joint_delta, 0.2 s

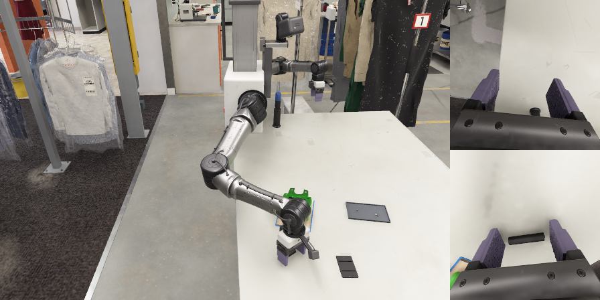R joints 119 116 -116 82 78 -89 18, 188 -775 21, 0 0 -100, -75 -66 0, 70. L joints 66 71 -59 126 89 -101 63, 401 341 131, 0 0 -100, 17 -98 0, 74. Torso joints 188. Base. Camera 73 -1576 878, -10 86 -50, 99 10 -3

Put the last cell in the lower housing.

R500500500500500500500495 B500500500
